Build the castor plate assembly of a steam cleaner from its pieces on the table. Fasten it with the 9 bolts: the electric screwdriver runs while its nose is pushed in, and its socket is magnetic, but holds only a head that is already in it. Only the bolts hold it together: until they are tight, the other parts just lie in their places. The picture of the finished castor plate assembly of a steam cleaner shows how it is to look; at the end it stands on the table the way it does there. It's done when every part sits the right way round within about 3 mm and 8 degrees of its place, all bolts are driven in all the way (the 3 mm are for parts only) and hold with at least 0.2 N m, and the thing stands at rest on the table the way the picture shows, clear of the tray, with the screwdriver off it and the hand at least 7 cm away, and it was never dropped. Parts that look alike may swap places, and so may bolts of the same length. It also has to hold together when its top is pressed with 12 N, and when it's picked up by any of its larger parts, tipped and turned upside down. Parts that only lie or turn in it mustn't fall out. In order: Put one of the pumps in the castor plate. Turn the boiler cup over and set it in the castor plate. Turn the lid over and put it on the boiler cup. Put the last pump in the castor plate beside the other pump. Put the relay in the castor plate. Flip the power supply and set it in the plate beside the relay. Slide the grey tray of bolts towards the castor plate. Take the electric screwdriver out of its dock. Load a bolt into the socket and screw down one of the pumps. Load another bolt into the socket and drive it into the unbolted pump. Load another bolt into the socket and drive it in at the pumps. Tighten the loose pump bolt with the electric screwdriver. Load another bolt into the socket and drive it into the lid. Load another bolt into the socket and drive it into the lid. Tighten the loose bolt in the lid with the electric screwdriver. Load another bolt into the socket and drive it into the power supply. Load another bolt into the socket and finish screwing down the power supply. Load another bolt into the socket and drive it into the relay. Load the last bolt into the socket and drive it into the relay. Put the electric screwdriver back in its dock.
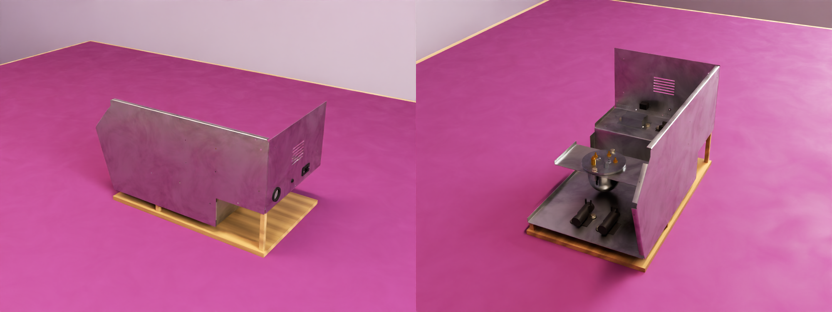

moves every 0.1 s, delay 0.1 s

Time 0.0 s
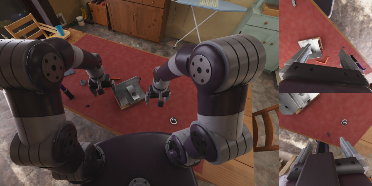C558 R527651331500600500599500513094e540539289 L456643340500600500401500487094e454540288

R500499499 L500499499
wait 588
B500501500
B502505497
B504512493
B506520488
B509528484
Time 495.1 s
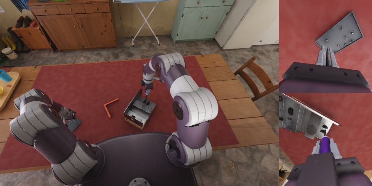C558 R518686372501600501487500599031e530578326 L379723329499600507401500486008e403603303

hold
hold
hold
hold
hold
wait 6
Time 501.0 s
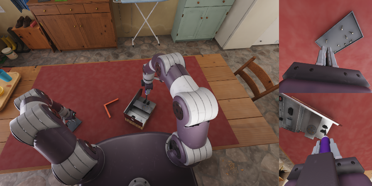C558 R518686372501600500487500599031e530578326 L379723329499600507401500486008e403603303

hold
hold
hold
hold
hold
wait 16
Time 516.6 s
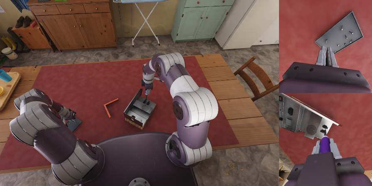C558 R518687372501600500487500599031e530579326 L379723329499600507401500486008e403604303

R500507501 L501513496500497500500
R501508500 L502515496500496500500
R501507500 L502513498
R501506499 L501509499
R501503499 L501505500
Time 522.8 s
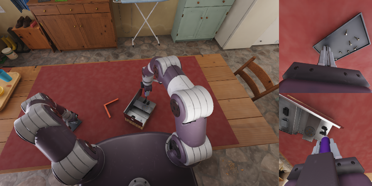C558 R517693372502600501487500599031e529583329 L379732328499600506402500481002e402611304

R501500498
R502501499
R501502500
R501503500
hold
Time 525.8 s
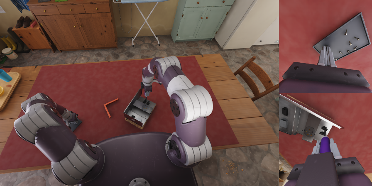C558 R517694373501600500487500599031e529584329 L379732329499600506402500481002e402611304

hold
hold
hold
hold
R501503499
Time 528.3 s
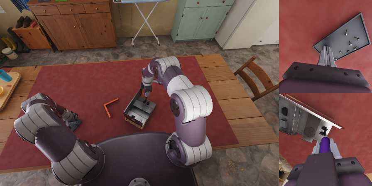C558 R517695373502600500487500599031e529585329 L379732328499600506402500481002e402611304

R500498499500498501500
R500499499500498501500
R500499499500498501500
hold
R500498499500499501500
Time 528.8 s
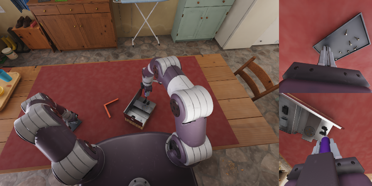C558 R517694372502600501484500599031e529584329 L379731328499600506402500481002e402611304

hold
R500498499500499500500
hold
hold
hold
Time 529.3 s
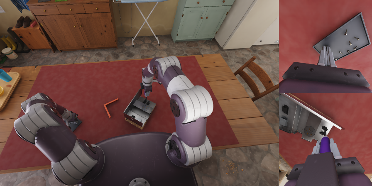C558 R517694372502600501483500599031e529584329 L379732328499600506402500481002e402611303

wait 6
R500498499500499501500
hold
R500498500500499501500
R500498500500499501500
R500498500500499501500
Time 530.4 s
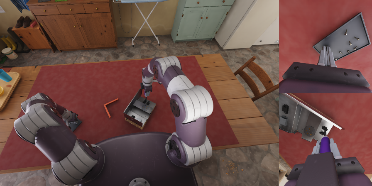C558 R517694372502600500482500598031e529584329 L379732328499600506402500481002e402611303

hold
R500498499
hold
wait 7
R500498499500501501500
R500498499500502501500
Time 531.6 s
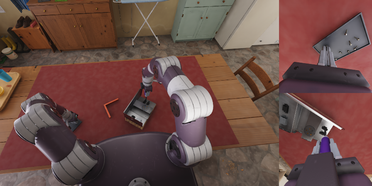C558 R517694372502600500481500598031e529584329 L379732328499600506402500481002e402611303

hold
R501497499500502500500
hold
hold
R501498499500501500500
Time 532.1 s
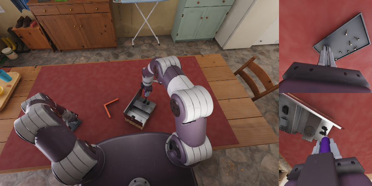C558 R517694372501600500484500599031e529584329 L379732328499600506402500481002e402611303

R501498500500502500500
hold
hold
R501498499501500500500
hold
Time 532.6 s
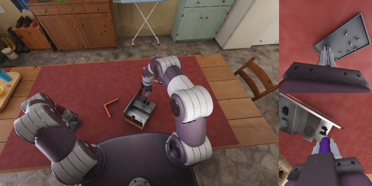C558 R517694372501600500486500599031e529584329 L379732328499600506402500481002e402611303

hold
hold
hold
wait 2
R500498500500499500500
hold
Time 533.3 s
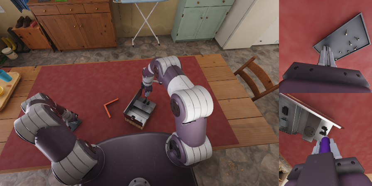C558 R517694372501600500486500599031e529584329 L379731328499600506402500481002e402611303

R500497499501498500500
hold
R500497500
R500497500500499500500
R501498500
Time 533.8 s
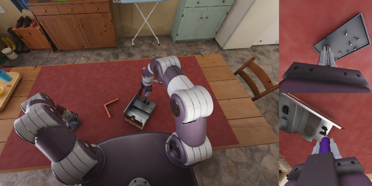C558 R517694373502600500483500599031e529584329 L379732328499600506402500481002e402611303

hold
hold
hold
hold
hold
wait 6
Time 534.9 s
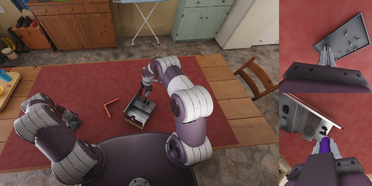C558 R517694373501600500483500599031e529584329 L379732328499600506402500481002e402611304

hold
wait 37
R500497500 L501499499
R500495500 L501495498500499500500
R499490500 L503489498500495498500
R500484500 L506484499499491496500
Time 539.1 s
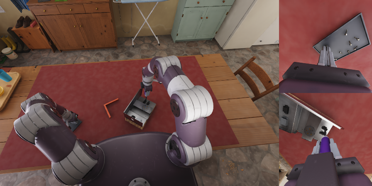C558 R517693372502600500483500599031e529583328 L380730328499600506402501480002e402609303

R501476499 L510480500498485492500
R502469499 L515479501496479488500
R502461499 L519479501495473486500
R502455500 L522480502495469484500
R502450501 L524482502495468483500
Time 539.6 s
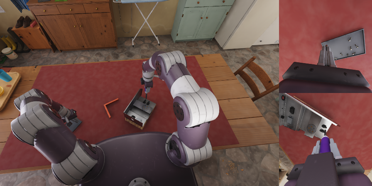C558 R517678373501600501483499599031e531571323 L386721328515599503417514446002e402602303

R501448501 L528484502494469483500
R500450499499502501500 L533485503493470484500
R497455495499505502500 L539487504492473484500
R494464491498509502500e501477492 L544489505490475485500
R488475488497514504500 L549490505489477486500
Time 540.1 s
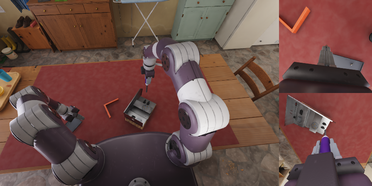C558 R516654372500600501487499599031e533558316 L403714330540592505461522411002e403599305

R483485486496520505500e497486498 L551490506489478487500
R479493484495524506500 L552491505489478486500
R476495483495526507500 L547490505489480487500
R475498481495526508500 L541492503491483489500
R475497481495526508500 L531493502493487492500
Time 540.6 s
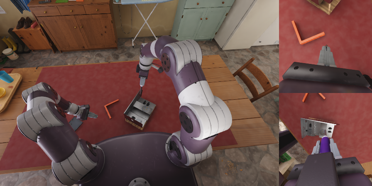C558 R506652365489599495526508596031e531557312 L427713333557582505501506400002e409601310

R475498482495527508500 L521495501496491494500
R475498482495527507500 L512497500498495496500
R476498483494527507500
R477497483493526507500
R476496485492526507500
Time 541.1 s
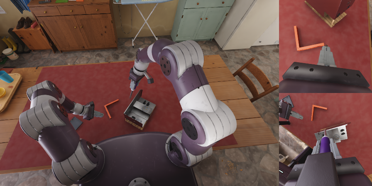C558 R492652356474596495565521573031e529555308 L435712334563578508512500401002e411601311

R475497484490525507500
R475498483489524507500
R475498482488524507500
R475496482487524507500
R475496482487524507500
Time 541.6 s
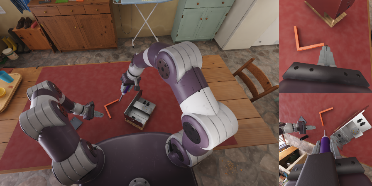C558 R479651348460591492586540532031e527554305 L435712334563578508512500401002e411601311

R476498484487524506500
R477499484487524506500
R476500485487524507500
R478505486488521507500
R482513487490518505500
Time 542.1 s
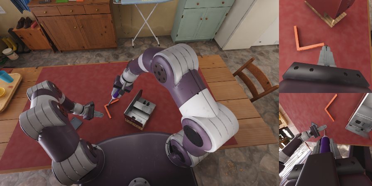C558 R466651340447584492584552484031e524555303 L435712334563578508512500401002e411601311

R488524491493513504500
R495536494496508502500
R500541496498504501500e488526516
R502539497
R502530498
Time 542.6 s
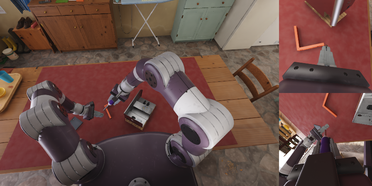C558 R461668337442581493578552466031e518566309 L435712334563578508512500401002e411601312

R502521499
R502511499
hold
R502500499
hold
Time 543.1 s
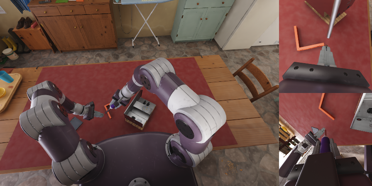C558 R461676337442581493578553466031e517571310 L435712334563578508512500401002e411602312

hold
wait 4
R502499499500500501500
hold
hold
hold
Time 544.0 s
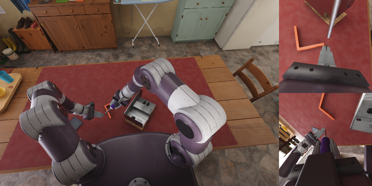C558 R462676337442581493578553466031e517571310 L435712334563578508512500401002e411602311

hold
R501498499
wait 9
R500499499
R499500499
R497503499
R495505498
R493507498
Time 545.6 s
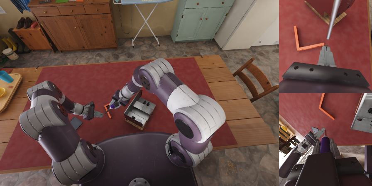C558 R460678337442581493578553466031e516573311 L435712334563578508512500401002e411602312

R494506498
R496505498
R498504499
R498503499
R499502499
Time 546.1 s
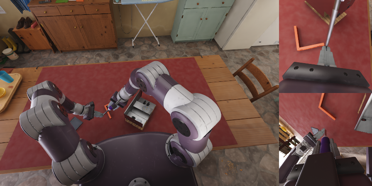C558 R457681337442581493578553466031e514576311 L435712334562578508512500401002e411602312

R500501499501499500500 L502498499
R500500499504495501500
R500500499507491501500
R500499500508489501500
R500499499508489501500
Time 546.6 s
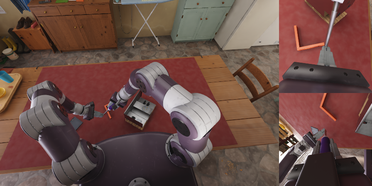C558 R457681337442581493580555476031e514577311 L435712334562578508513500401002e411601311

R500499498508489501500
R500499497508489502500
R500499497508489502500
R501500497508489502500
R502501497508488501500
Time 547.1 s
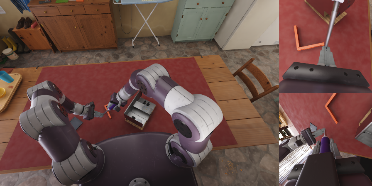C558 R457681337442581494581558500031e515577309 L435712334562578508512500401001e411601312

R502502498508488501500
R502502500508489501500
R501501501508489501500
R500500501508489501500
R500499501508489501500
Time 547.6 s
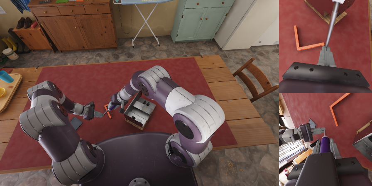C558 R457682337442581493578558524031e515579309 L435712334562578508513500401002e411601312

R500499500509489501500
R499499499510488501500
R500499498513485502500
R501499498515481503500
R501499498516479503500
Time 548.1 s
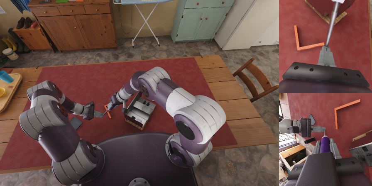C558 R457681337442581493567553552031e516580308 L435712334562578508513500401002e411601311

R501500499516478502500
R500500499516478502500
R500500499516478502500
R501500499516478502500
R501500499516478503500
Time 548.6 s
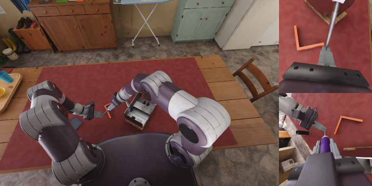C558 R457681337442581493538535586031e518582306 L435712334562578508512500401001e411601311

R501500499516478503500
R500500500516478502500
R500500500516478502500
R500500500514481502500
hold
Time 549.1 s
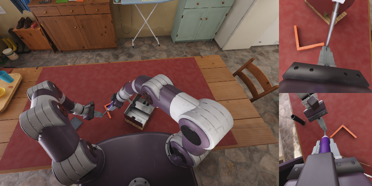C558 R457682337442581493500509600031e519584304 L435712334562578508512500401002e411601312

R500500499501499500500
hold
hold
hold
hold
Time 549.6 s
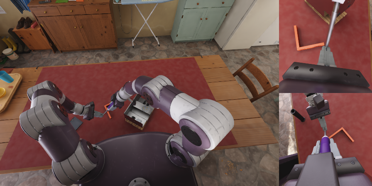C558 R457681337442581493495506600031e519584304 L435712334562578508512500401002e411601312

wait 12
L502498499500500500514
L502498499500500500508
hold
L501499499500500499500
R502497499
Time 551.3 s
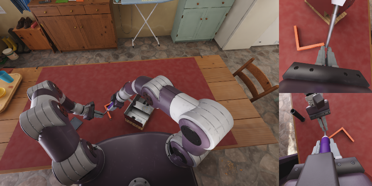C558 R456682337442581493496506600031e519585304 L435712334562578508512500401010e411601312

R503496499
R505492500 L500499498501502501500
R507486500 L498500497503505502500
R508477500 L493501496507510503500
R507467500 L487502494511517505500
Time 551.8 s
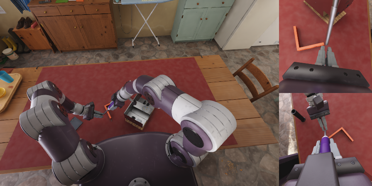C558 R458678337442581493496506600031e521580303 L434712333562578507508503400010e411602311

R506459501 L481503493516524507500
R506455501 L477505492519529509500
R511458504500499498500 L475506491521532510500
R520466509501499495500 L474506490521534510500
R531476515502499492500e507476504 L473505490520535510500
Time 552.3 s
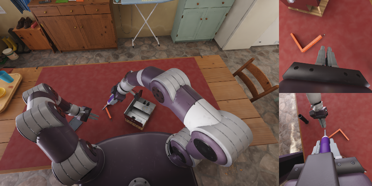C558 R463658339443582493495505600031e527567298 L423715330554584505459531414010e407602307

R541486520502498489500 L473505490518535509500
R548494522502498487500 L473505490517535509500
R552500522502498486500 L473507489517536510500
R555498522503498486500e509490511 L472505489516537510500
R555498522503498486500 L472504489515537509500
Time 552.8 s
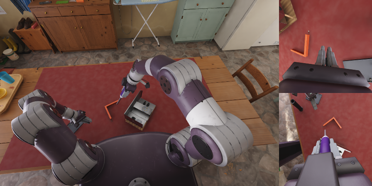C558 R485656350461592495493503600031e532562302 L408721324543590503414542470010e403606302

R553498522503498485500 L472504489514537509500
R551500522503498485500e506496513 L473505488513538509500
R550500524503498486500 L473504489512538509500
R550502524503498486500 L473504489511538509500
R546508521503498487500e505503518 L474505488510538508500
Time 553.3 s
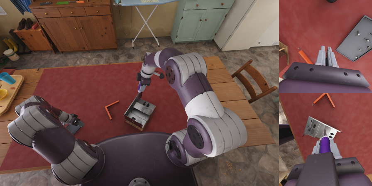C558 R511659362485599498490501599031e536563309 L393727319531595501413528540010e400610298

R537515517503498489500 L474503489509539508500
R526526511502499493500 L473503489509539508500
R517538505501499496500 L473503489507540508500
R509545501 L473503489506539508500
R505548499501500499500 L473503490505539508500
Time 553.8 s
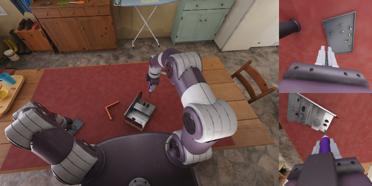C558 R525674369499600500487500599031e536573318 L379730314518598499459509591010e397614294

R503546497 L476504491504536507500
R501539497e496523516 L480505493503530506500
R500529499 L485505495503521504500
R500521500 L491505496502513503500
R500513499 L495503497501507502500
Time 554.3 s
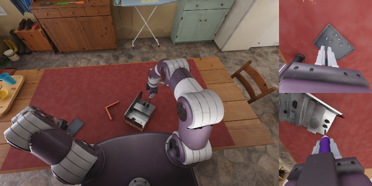C558 R526695368499600500487500599031e535585325 L368734310509600499510500599010e395618291

hold
hold
hold
hold
hold
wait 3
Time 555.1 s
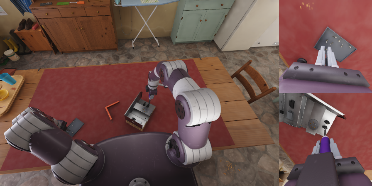C558 R525697368499600501487499599031e535586325 L367734310507600499514500599010e395618291

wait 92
L501498500
R501498500
hold
Re501504496 L501498499
hold
Re501507493
hold
